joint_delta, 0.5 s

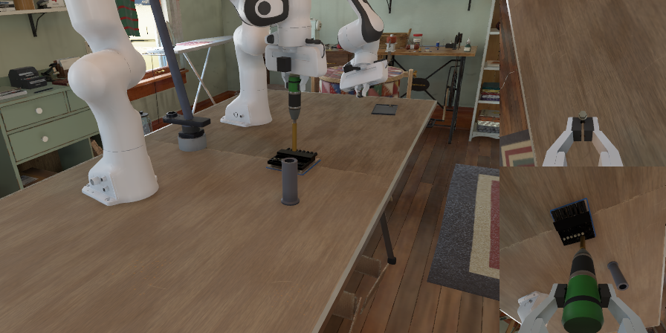R joints 18 -6 23 137 4 48 -31, 423 -42 1015, -1 1 -100, 94 -35 -1, 35. L joints -45 12 21 142 45 50 -176, 477 461 879, 9 -61 -79, -89 30 -34, 3. Camera 875 -1063 1251, -47 79 -39, 87 49 -6

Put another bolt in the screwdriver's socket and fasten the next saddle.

R513499515392497607534490 L517486546566686591543498
